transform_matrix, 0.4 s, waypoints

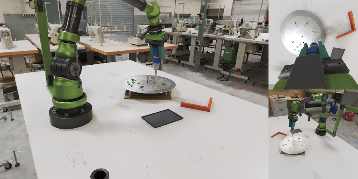R 449 8 214, 26 9 -96, 30 -95 -1, 37. Camera -172 -743 401, 51 79 -35, 84 -54 1
matrix: 0.916 0.304 0.261 0.449 0.291 -0.953 0.089 0.008 0.275 -0.005 -0.961 0.214; gripper: 0.037

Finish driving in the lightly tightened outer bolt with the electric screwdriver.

matrix: 0.916 0.303 0.264 0.452 0.292 -0.953 0.081 -0.025 0.276 0.003 -0.961 0.208; gripper: 0.000
